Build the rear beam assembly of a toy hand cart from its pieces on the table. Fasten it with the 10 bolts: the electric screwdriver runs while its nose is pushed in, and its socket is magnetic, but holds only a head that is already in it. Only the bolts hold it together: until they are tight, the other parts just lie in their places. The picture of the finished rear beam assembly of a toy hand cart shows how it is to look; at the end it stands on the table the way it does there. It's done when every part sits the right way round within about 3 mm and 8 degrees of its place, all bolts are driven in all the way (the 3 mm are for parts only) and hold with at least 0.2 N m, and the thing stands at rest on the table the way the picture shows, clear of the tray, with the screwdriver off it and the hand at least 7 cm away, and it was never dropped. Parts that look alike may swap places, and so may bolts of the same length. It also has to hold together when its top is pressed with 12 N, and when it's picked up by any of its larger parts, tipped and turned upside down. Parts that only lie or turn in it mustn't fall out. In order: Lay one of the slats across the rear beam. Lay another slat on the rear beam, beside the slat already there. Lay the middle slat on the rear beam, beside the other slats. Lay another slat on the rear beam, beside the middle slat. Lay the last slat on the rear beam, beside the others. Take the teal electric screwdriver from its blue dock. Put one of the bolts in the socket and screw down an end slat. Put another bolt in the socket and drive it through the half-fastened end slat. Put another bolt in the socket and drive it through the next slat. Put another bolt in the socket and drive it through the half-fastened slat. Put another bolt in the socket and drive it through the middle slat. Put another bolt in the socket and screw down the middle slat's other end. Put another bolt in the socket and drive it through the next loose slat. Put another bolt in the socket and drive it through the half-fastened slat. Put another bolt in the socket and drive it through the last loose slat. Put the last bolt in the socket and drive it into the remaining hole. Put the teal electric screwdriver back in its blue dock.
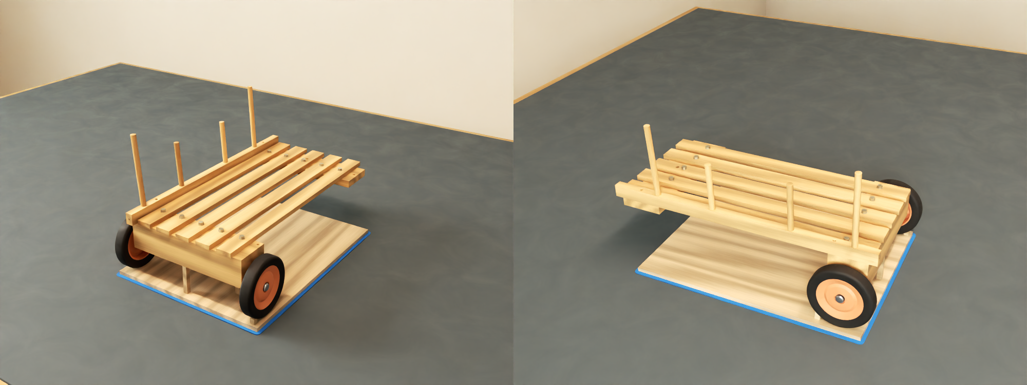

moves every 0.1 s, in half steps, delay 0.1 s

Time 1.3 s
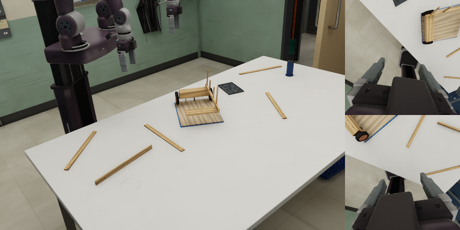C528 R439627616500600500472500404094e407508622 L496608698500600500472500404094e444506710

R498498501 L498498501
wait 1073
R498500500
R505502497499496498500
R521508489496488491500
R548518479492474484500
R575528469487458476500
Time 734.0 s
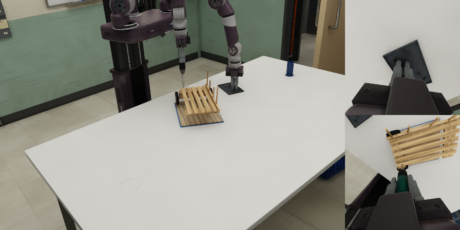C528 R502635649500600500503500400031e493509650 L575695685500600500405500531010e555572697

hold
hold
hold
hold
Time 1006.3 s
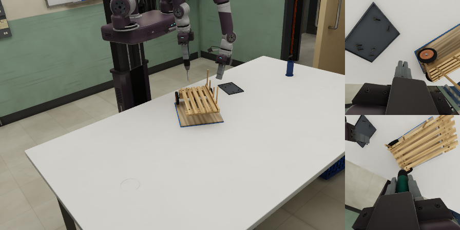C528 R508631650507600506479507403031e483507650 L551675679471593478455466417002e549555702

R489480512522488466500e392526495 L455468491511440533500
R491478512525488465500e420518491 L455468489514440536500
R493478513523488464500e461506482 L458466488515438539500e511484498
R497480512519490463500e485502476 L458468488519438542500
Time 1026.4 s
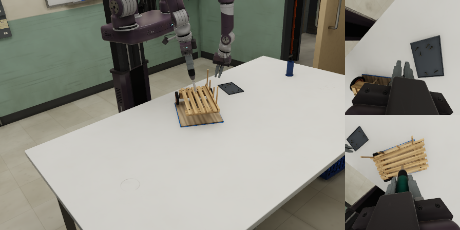C528 R512630608513598512497512401031e479510622 L553678692479596515597523490010e557552690

R511510427483502519500 L549546534537464468500
R509512447487502513500 L539540526529474472500
R505514470490500506500 L523532518519484482500
R501510486495500503500 L510522511511492488500
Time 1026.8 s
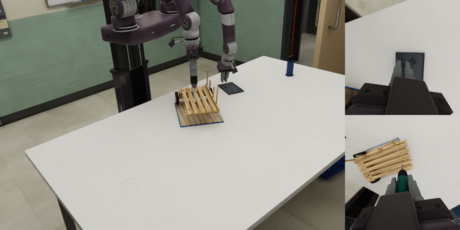C528 R514633594501600502495502400030e484517617 L562688698491593534598503517010e556565687

R499506498 L501514504
R500502502 L498508501
hold
L500500502
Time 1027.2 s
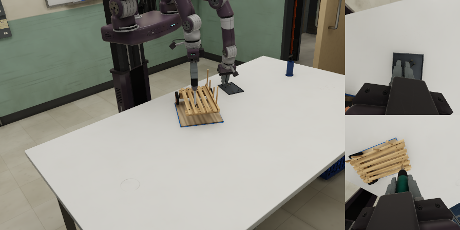C528 R514635593500600500495500400031e485519617 L563691699493593537598500520010e555570687

hold
hold
hold
hold
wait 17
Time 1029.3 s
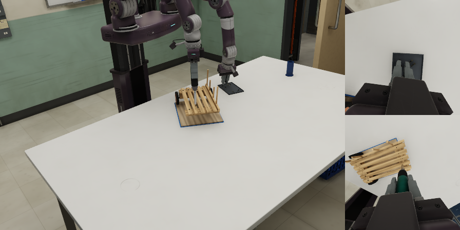C528 R514635593500600500495500400031e485519617 L563691699493593537598500519010e554570687

hold
hold
hold
hold
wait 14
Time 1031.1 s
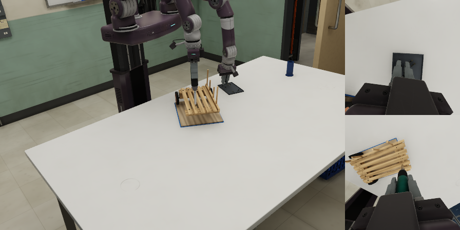C528 R514635593500600500495500400031e485519617 L563691699493593537598500519010e554570687

hold
hold
hold
hold
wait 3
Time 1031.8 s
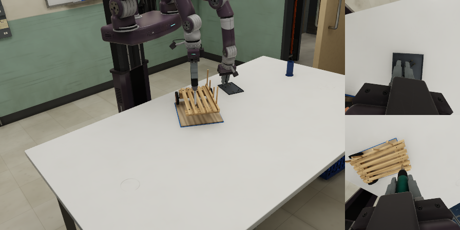C528 R514635593500600500495500400031e485519617 L563691699493593537598500519010e554570687

hold
hold
hold
hold
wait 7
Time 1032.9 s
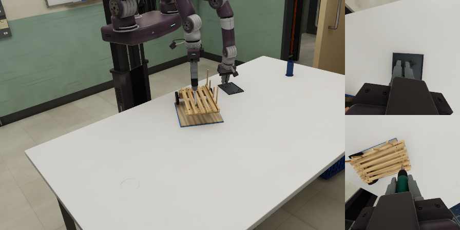C528 R514635593500600500495500400031e485519617 L563691699493593537598500519010e554570687

hold
hold
hold
hold
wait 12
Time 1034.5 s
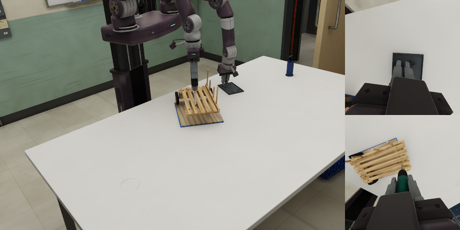C528 R514635593500600500495500400031e485519617 L563691699493593537598500519010e554570687

hold
hold
hold
hold
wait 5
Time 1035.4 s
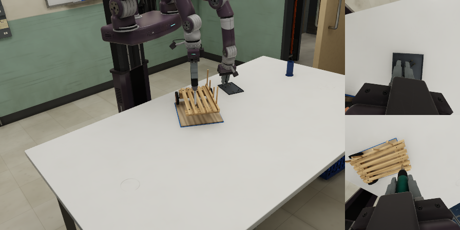C528 R514635593500600500495500400031e485519617 L563691699493593537598500519010e554570687

hold
hold
hold
hold
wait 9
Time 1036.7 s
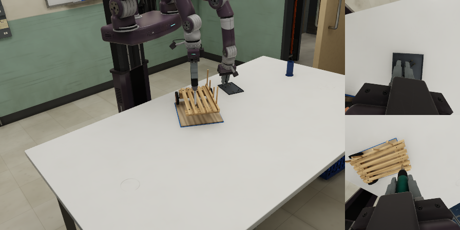C528 R514635593500600500495500400031e485519617 L563691699493593537598500519010e554570687

L498502501
L499506504
L499506506
L499506506
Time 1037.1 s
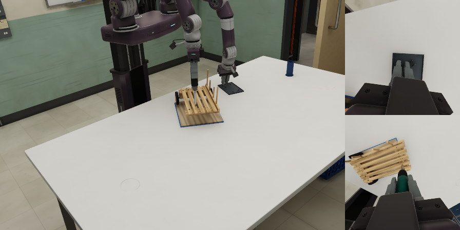C528 R514635593500600500495500400031e485519617 L563692699493593537598500519010e555571687

L499508504
L500508502
L498506501
L498506501
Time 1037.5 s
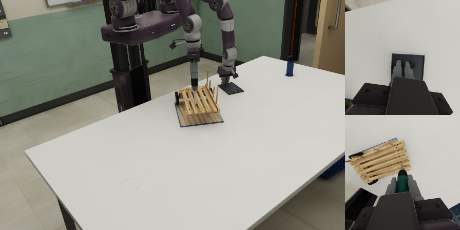C528 R514635593500600500495500400031e485519617 L563694700493593537598500519010e555572687

L498506501
hold
L498500501
L498500501
L500500502
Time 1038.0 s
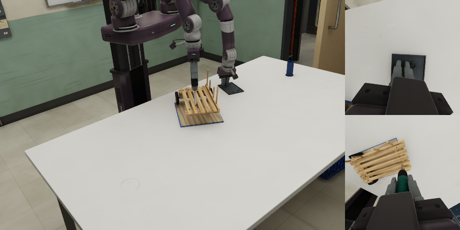C528 R514635593500600500495500400031e485519617 L563695700493593537598500519010e554574687

L500500500
hold
L500498502
hold
hold
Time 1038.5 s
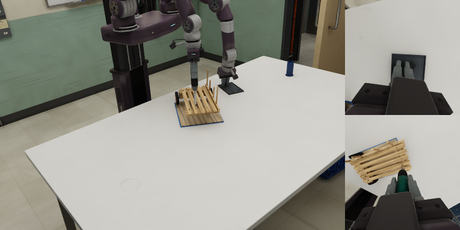C528 R514635593500600500495500400031e485519617 L563695700493593537598500519010e554574687

hold
L498498501
hold
hold
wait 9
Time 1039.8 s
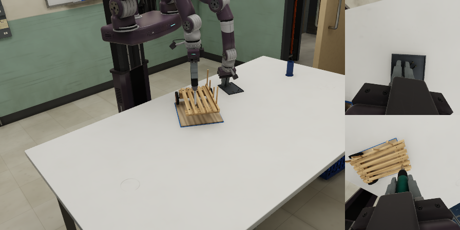C528 R514635593500600500495500400031e485519617 L563695700493593537598500519010e554574687

hold
hold
hold
hold
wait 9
